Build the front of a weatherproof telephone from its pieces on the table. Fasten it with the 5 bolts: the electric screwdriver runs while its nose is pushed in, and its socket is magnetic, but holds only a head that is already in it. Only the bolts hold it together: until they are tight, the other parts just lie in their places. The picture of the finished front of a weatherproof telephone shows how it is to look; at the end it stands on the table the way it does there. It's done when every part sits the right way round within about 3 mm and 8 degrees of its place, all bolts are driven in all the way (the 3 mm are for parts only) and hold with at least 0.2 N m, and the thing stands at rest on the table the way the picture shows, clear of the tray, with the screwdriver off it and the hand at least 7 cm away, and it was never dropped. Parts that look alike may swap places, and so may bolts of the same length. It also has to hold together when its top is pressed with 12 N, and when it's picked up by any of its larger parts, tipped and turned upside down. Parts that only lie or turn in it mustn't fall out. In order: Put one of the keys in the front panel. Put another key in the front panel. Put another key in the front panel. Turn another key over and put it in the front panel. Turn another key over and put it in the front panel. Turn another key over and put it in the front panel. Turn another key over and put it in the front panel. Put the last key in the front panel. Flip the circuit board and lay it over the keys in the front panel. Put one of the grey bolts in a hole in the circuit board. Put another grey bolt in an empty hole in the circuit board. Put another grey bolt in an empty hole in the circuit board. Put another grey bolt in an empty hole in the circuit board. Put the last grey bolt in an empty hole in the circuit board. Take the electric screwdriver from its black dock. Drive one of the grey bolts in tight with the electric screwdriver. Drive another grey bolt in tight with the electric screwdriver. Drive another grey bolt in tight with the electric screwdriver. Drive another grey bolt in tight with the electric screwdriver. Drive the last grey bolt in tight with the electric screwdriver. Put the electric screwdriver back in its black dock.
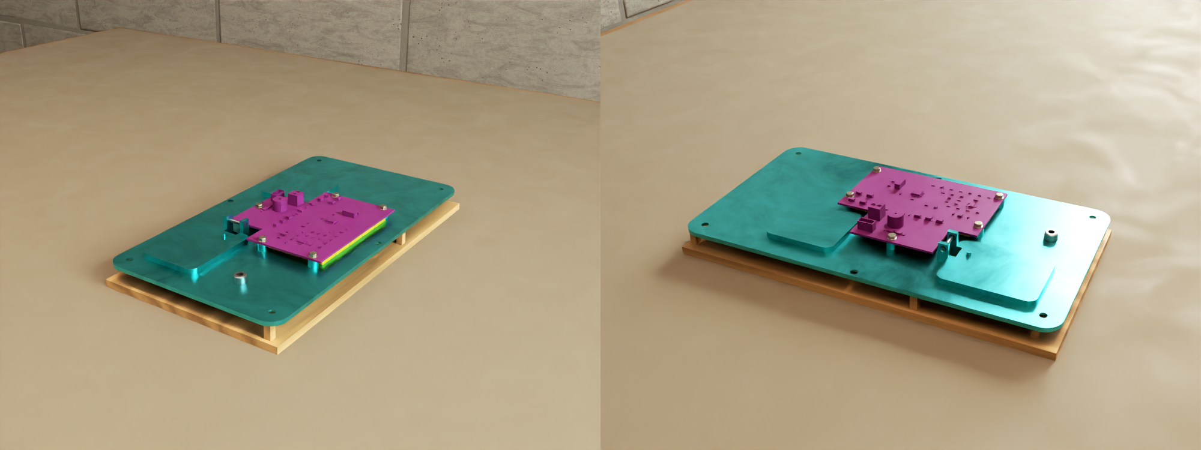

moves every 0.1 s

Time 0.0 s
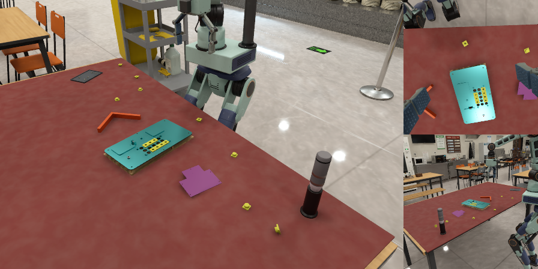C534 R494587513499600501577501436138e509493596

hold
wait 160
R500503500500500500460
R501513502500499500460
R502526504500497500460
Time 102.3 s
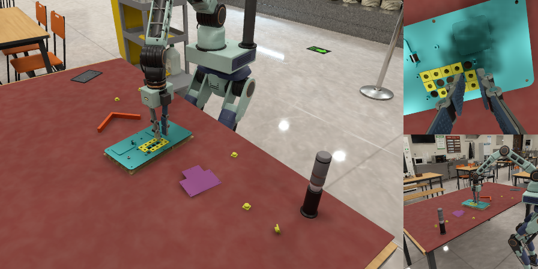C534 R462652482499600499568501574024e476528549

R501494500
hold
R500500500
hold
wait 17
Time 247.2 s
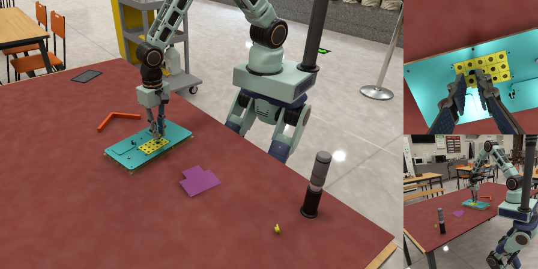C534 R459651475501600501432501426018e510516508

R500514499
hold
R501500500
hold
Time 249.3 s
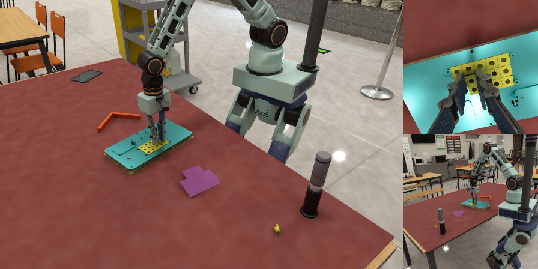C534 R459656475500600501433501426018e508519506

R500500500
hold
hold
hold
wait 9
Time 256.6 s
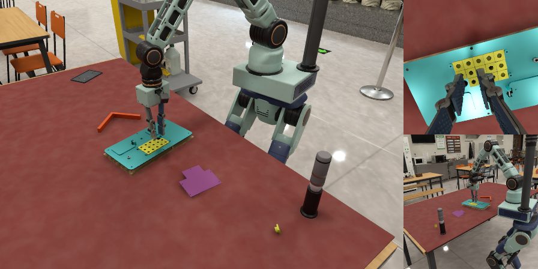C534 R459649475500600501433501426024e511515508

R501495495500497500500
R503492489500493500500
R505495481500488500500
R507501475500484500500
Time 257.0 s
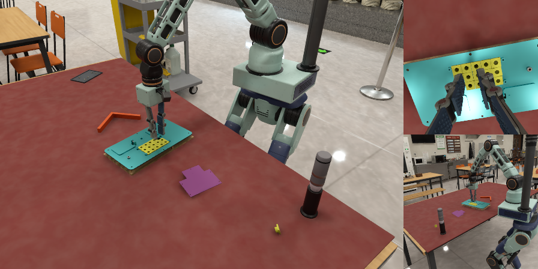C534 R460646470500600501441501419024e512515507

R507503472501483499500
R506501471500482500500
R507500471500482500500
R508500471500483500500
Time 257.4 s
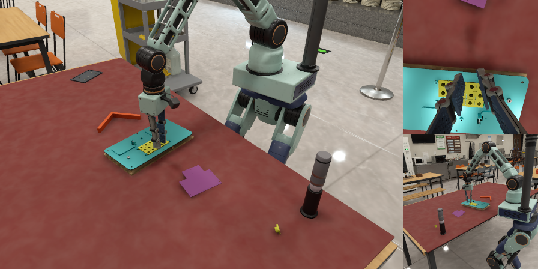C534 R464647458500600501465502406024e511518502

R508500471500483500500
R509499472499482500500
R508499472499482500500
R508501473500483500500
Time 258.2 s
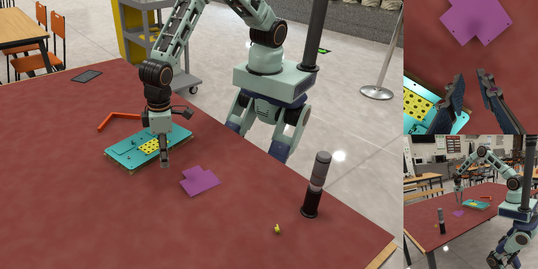C534 R471647433500600501518501402024e511527492

R507500472500482500500
R507499474500483500500
R507499472499483500500
R506499470499482500500
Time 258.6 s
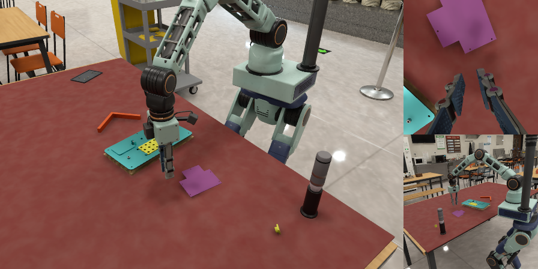C534 R474647421500600501544501410024e510533487

R507500472500482500500
R507500474500483501500
R508499474499483501500
R509499474499482500500
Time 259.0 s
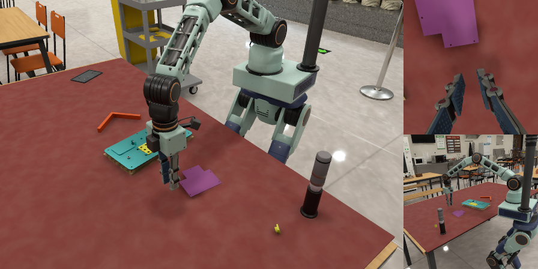C534 R478647409499600501567501425024e511540481

R510500476500482500500
R511501477500482500500
R512502478500483500500
R512502480499483500500
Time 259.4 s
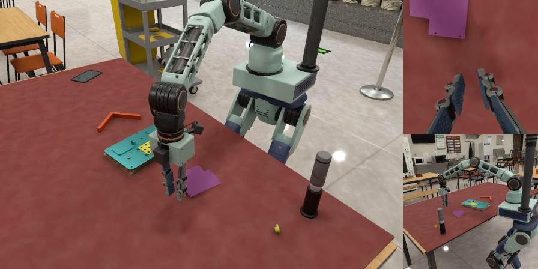C534 R482647399499600501584501446024e513547475

R512502483499482500500
R513500484500482500500
R515500485500482500500
R515500487500482500500
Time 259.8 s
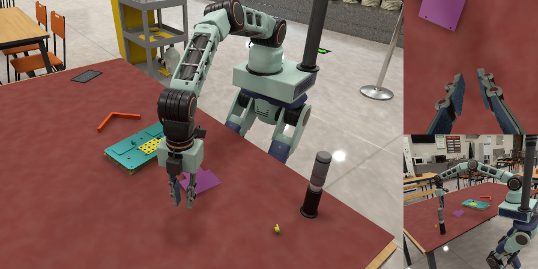C534 R488647392499600501596501472024e515552471

R515500490500483500500
R516499490499483500500e503503497
R517499492499482500500
R518500493500482500500
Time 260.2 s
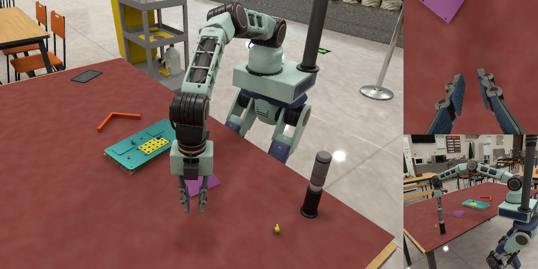C534 R495647388499600500600501498024e517554469

R520500494500482500500
R521500496500482500500
R521499498500483500500
R521499498500483500504
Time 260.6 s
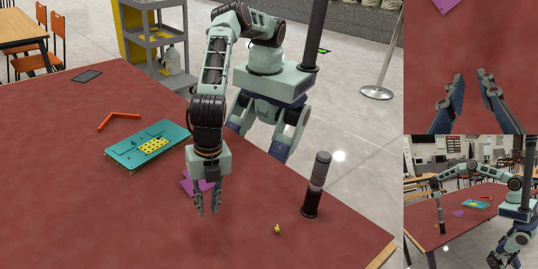C534 R504647386499600500597501525024e520552468

R520500498500482500500
R520500497500482500500
R521501497500483500500
R521501498500483500500
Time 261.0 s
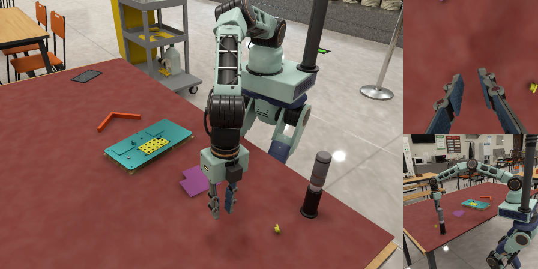C534 R513647385499600499586501551028e523550468

R521500498500482500500
R522499498500482500500
R522501498500482500500
R520501499500483499500
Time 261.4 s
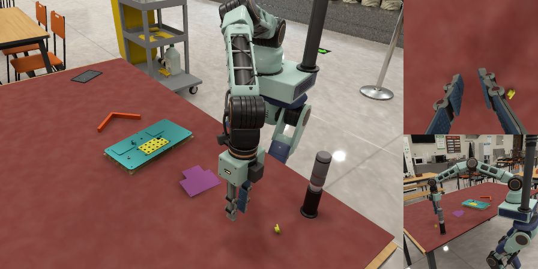C534 R522647385499600499569502572028e525549467

R520501499500483499500
R520501500500482500500
R520501500500482500500
R521501500500483500500
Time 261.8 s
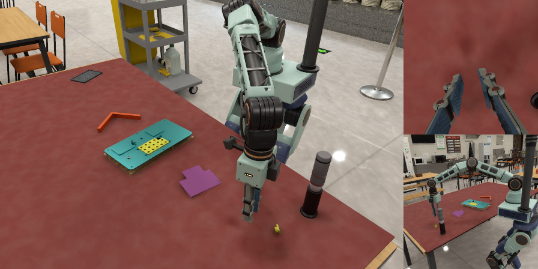C534 R531648385499600499547501588029e527548466

R521500499500483500500
R521499498500482500500e503502497
R521499498500482500500
R520500498500483500500
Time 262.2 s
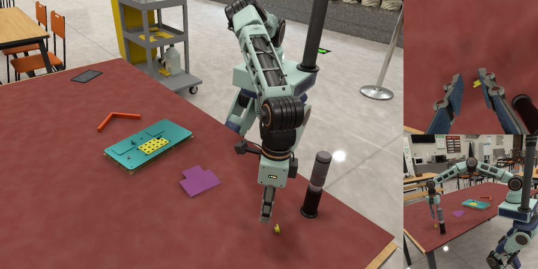C534 R540647384499600499521501598029e529548465

R520501498500483500500
R519504498500484500500
R514510499500489500500
R507514500500495500500
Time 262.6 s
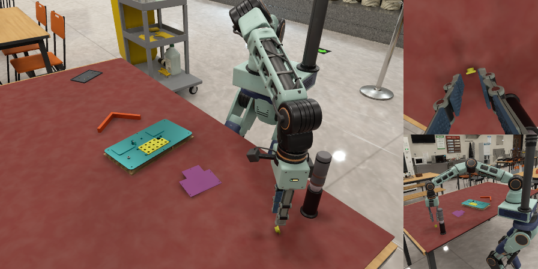C534 R547649383499600499499501600028e532550463

R503510501
R501504500
hold
hold
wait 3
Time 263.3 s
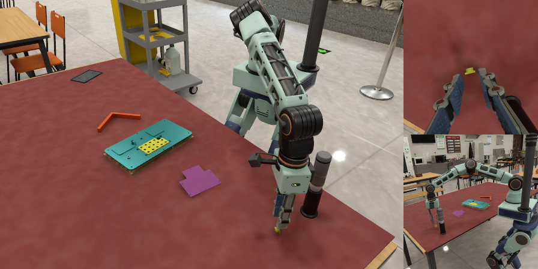C534 R548652383500600499498501600028e532551463

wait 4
R500501500
R501507500
R501514500
R501515499
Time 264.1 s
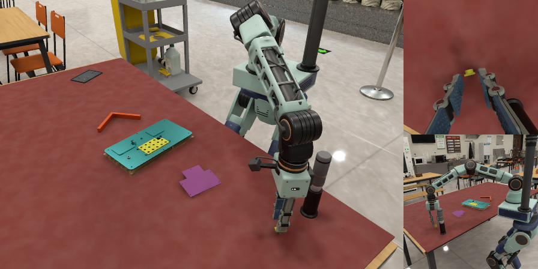C534 R548656383500600499498501600028e533553462

R500513499500499499500
R500511499
R499508499500500500500
R500505500
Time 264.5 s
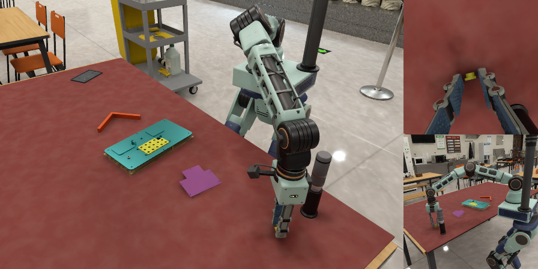C534 R548660383500600499497501600029e533556461

R501504501
hold
hold
hold
R500500500500500500484
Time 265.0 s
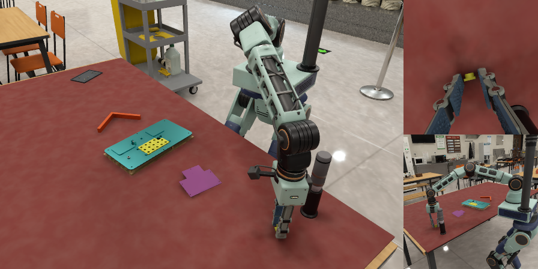C534 R549661383500600499497501600029e533556461

hold
hold
hold
hold
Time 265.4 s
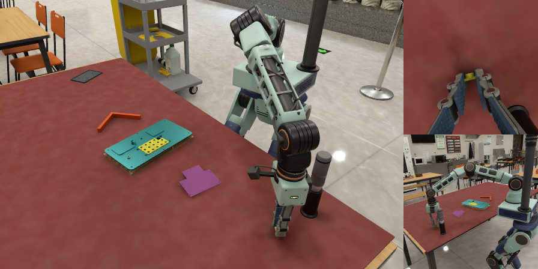C534 R549661383500600499497501600018e533556461

hold
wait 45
R499497502
R499491508
R500489517
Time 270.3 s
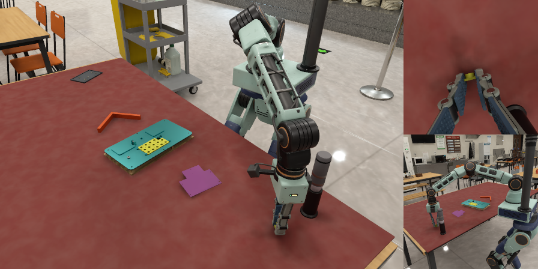C534 R548660384500600499497501600018e532554462

R502494530
R503500540
R503501544
R503500545e489474520
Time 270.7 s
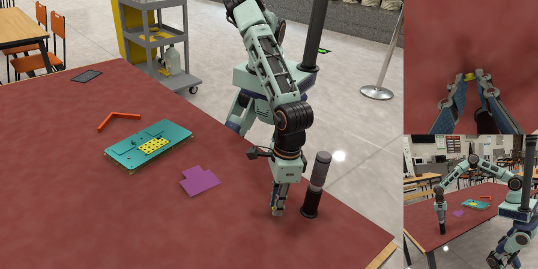C534 R549658400500600498497502600018e527541470

R504499545
R504500542
R503502536
R501505525
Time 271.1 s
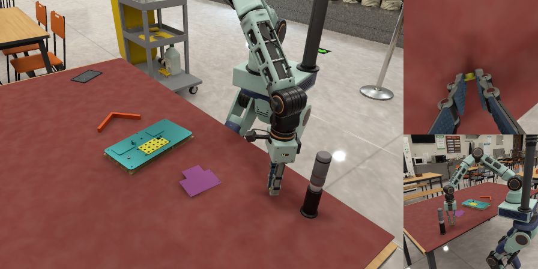C534 R551659419500600498497502600018e525530478

R500507512
R499507504
hold
hold
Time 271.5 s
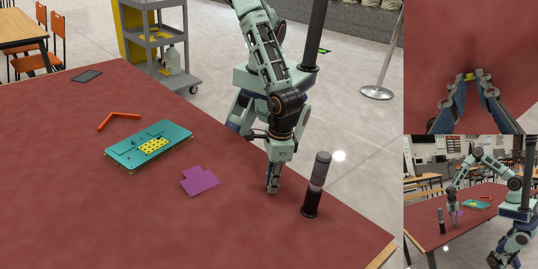C534 R551661422500600499497501600018e525530478

hold
hold
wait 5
R500500500500500500515
R500500500500500500511
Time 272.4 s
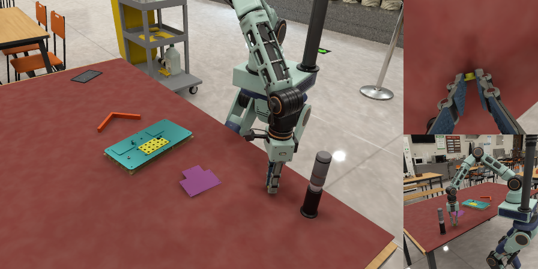C534 R551661422500600499497501600024e525530478

hold
hold
R501499500500500502500
R501496500500500506500
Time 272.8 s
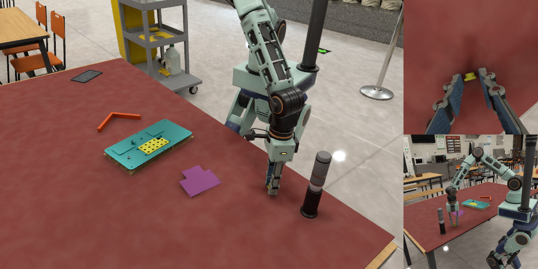C534 R551661422498600499497501600029e526530478

R503495500500500510500
R503497501500500515500
R503500501500500518500
R504500500499500518500
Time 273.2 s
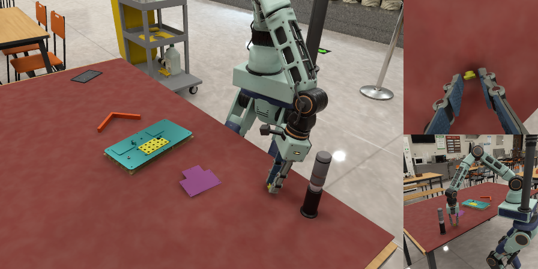C534 R552660422476597499497501600029e540527474

R504500500499500518500
R503500500500500519500
R503500500500500519500
R503500500499500518500
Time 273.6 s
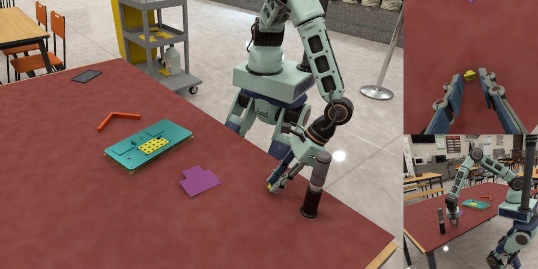C534 R554659422450587498497500600029e557530469

R503501500499500518500
R503502500500500519500
R503502499500500519500
R503501499499500518500
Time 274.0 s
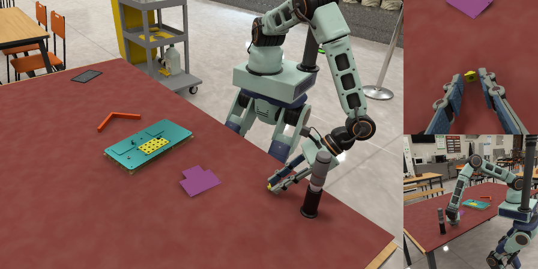C534 R555660422428569498497500600029e573540464

R503501499499499518500
R502501500500499518500
R502502500500500518500
R501502500499500518500
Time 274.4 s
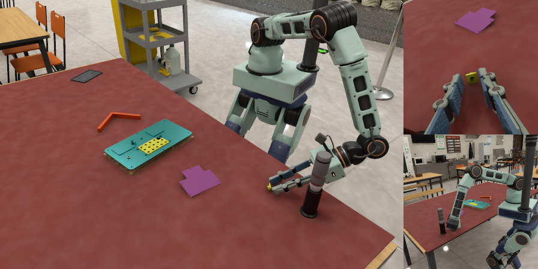C534 R557660421412548497497500600029e586553461

R501502500499500515500
R501501500500499511500
R500500500500499507500
hold
